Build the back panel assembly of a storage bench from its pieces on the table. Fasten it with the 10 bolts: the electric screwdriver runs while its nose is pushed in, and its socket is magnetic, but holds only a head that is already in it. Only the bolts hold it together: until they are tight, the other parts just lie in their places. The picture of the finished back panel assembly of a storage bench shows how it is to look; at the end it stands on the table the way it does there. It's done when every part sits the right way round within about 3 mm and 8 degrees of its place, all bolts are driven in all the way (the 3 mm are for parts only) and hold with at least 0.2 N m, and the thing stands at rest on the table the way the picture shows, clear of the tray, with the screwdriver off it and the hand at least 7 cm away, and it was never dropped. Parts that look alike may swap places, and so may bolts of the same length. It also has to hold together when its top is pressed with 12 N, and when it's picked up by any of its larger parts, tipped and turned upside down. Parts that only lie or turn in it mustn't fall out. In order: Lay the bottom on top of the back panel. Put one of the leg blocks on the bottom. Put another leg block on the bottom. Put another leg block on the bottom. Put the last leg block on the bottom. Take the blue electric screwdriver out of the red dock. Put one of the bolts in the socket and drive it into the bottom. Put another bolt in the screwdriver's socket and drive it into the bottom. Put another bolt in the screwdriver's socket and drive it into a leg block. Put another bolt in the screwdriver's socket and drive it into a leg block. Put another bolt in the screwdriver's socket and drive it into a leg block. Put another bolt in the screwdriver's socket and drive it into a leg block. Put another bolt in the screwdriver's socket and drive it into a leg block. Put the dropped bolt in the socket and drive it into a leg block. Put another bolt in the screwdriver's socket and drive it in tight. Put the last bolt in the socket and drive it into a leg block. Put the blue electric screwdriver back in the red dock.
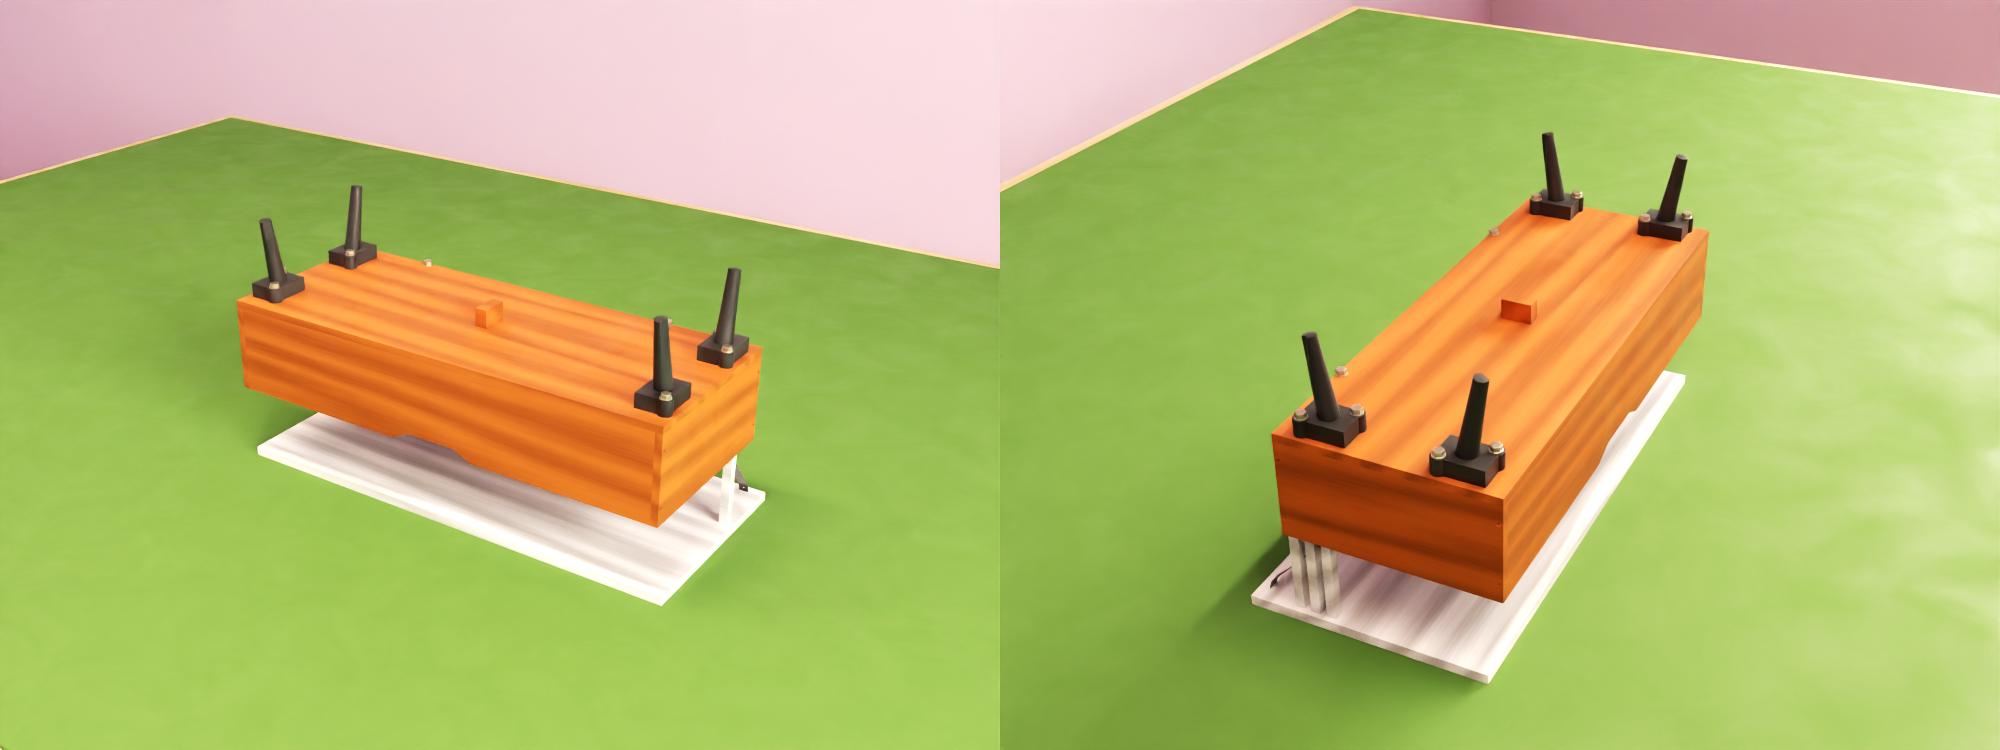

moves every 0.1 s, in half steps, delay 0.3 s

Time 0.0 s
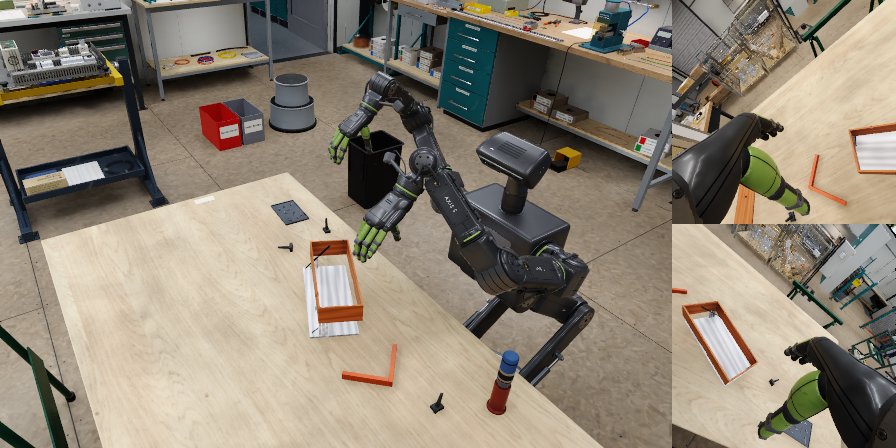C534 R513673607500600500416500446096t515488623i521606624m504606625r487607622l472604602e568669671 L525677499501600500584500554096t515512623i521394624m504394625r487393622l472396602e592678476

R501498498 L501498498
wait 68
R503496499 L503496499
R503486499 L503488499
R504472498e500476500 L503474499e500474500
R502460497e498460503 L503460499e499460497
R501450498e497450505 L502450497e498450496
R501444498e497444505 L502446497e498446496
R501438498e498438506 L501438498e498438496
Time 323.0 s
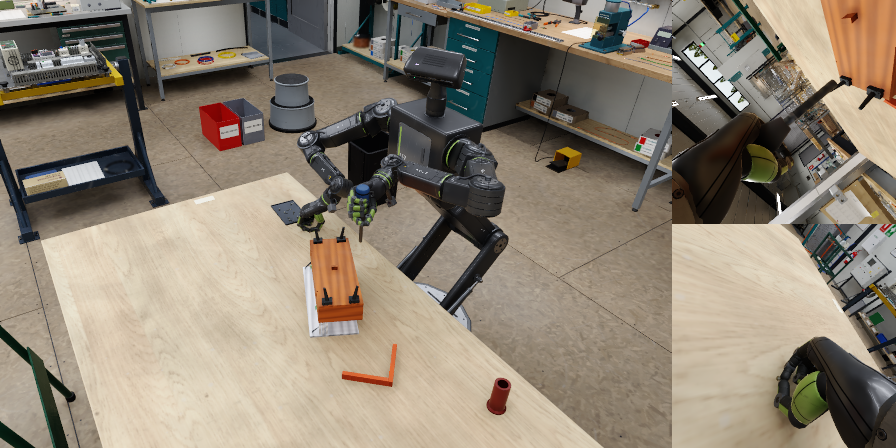C534 R477770643496600501401496513000t518539606i519552607m506543572r490540564l479539558e477715711 L519687536506512401598482504000t515456624i517447623m506458579r490462577l478463574e594665535

R497502514t500503499i501497498m500500497r500500497l500500498
Rm500500497r500500497l500500498
Rt500502499m500500497r500501498
Rm500501498l500501499
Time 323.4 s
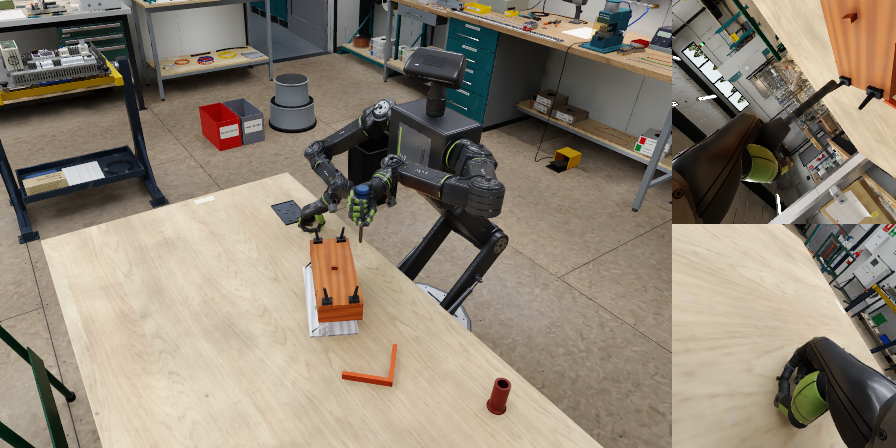C534 R478770643497600500401497512000t518539605i519552607m506543569r490540561l479540555e485729714 L519687536506512401598482504000t515456624i517447623m506458579r490462577l478463574e595665535

hold
Rr500501499
hold
hold
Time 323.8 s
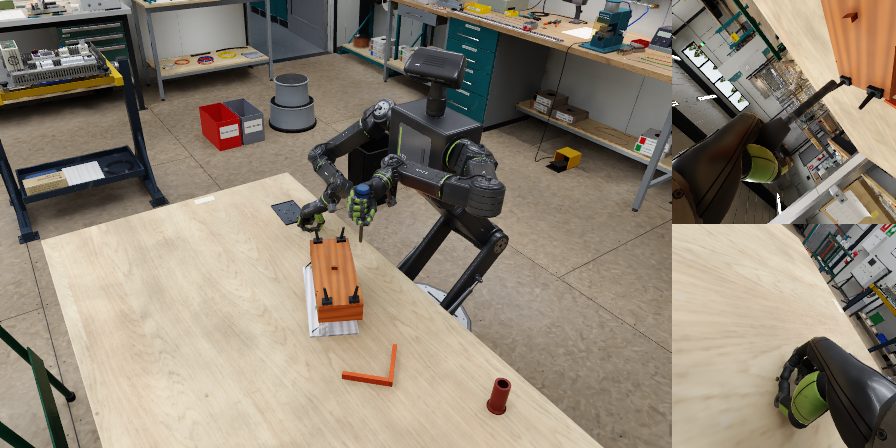C534 R477770643497600501401496513000t518539605i520552607m506544565r490541558l479541553e486730714 L519687536506512401598482504000t515456624i517447623m506458579r490462577l478463574e594665535

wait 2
R501492502
R501476502
R493460511500498500500t500503499
R479452534500494500500i500496498m500500499r499501499l500501499
R467456557500490500500
R459468574500486500500m500501498r500501498l500501498
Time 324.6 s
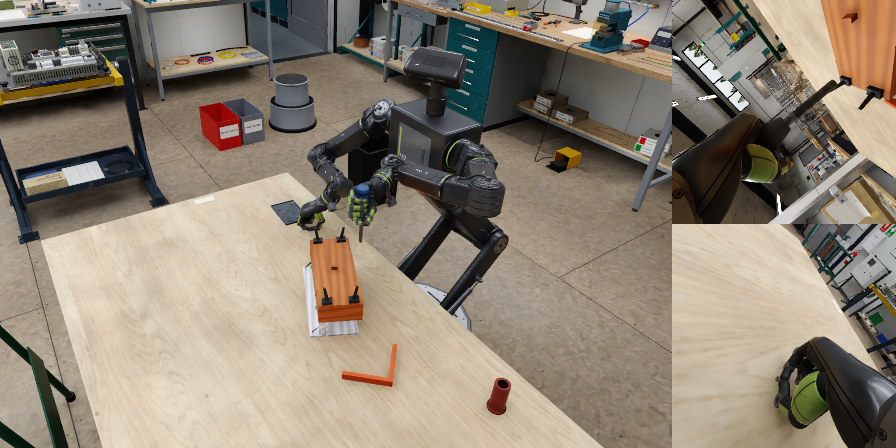C534 R477767644497600501401497512000t518539605i520552607m506544565r490542558l479541553e485729715 L519687536506512401598482504000t515456624i517447623m506458579r490462577l478463574e594665535

R453482580500486500500t501504499e503438608
R449490582500486500500
R450496580500486500500
R453504577500486500500
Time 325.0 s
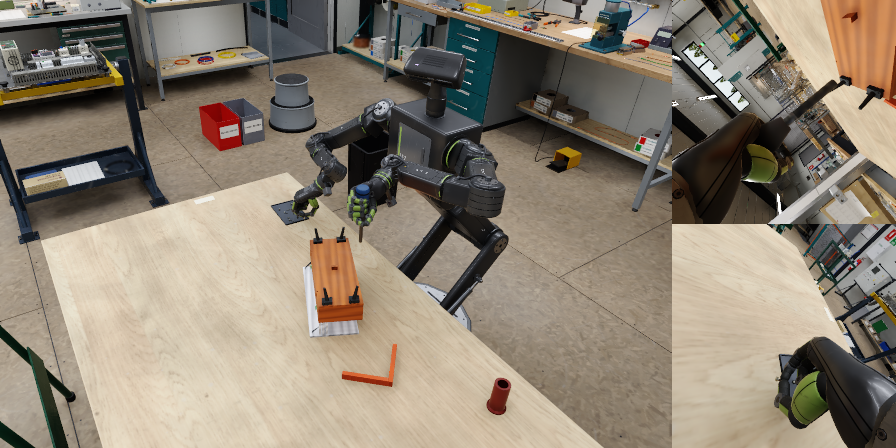C534 R470760654497600501400497505000t517539606i519551608m506545564r490542557l478542552e484722728 L519687536506512401598482504000t515456624i517447623m506458579r490462577l478463574e594665535

R456510574498486501500
R462518565498488501500
R471524548500490500500
R482528528
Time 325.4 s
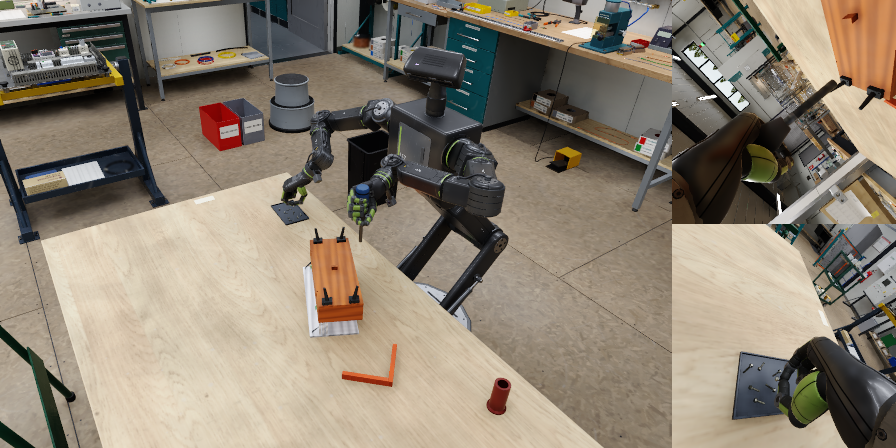C534 R458760674497600501400497493000t518539606i519552608m506545563r490543556l478542551e490703754 L519686536506512401598482504000t515456624i517447623m506458579r490462577l478463574e594665535

R491528512
R499524503
R503514501
Ri501496497
